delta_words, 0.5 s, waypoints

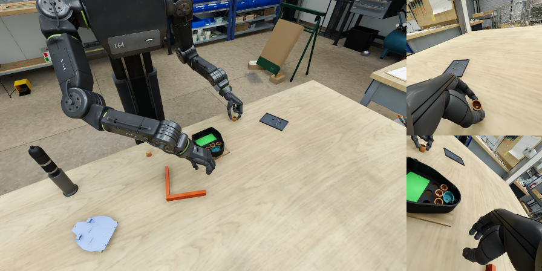R -11 573 431, 0 100 0, 100 0 7, 24, tips 12 21 105, 18 58 105, 3 58 105, -11 58 103, -23 59 92. L 140 597 736, -8 87 -49, -99 0 15, 8, tips 13 -25 104, 13 -55 105, 6 -37 56, -8 -35 50, -18 -34 45. Base. Camera 617, -1 70 72, 100 1 0

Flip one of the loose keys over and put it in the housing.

R right 0 close 1t500500500i500500500l500499500 L down 1 tipaway 0 open 3t500502500i500497500m500500500r500500500l500501501 B500500500
